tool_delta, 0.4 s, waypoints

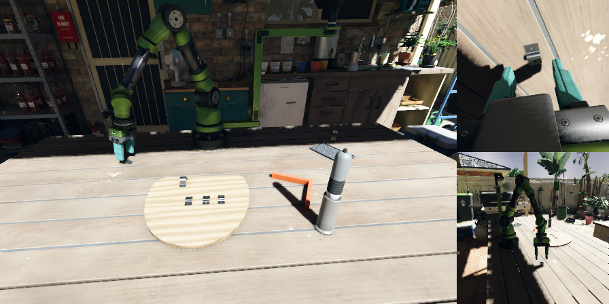R -412 380 725, -21 98 5, -22 0 -98, 52. Camera 422, -1 47 88, 100 2 0

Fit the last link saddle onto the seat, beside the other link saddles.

R505504524499500497492
